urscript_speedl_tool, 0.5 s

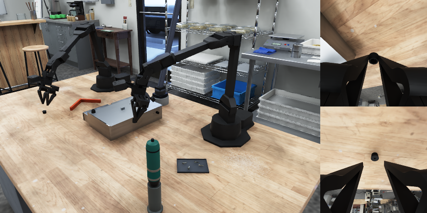R -640 531 1241, -23 91 -34, 84 0 -55, 40. L -106 445 875, -28 96 -7, 26 0 -97, 17. Camera 587, -1 41 91, 100 2 0

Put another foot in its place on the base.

speedl(in_tool([0.000, -0.001, -0.001, 0.00, 0.00, 0.00]), a=5) # right
rq_move(102) # right
speedl(in_tool([0.072, -0.198, 0.000, 0.15, 0.01, 0.50]), a=5) # left
rq_move(199) # left
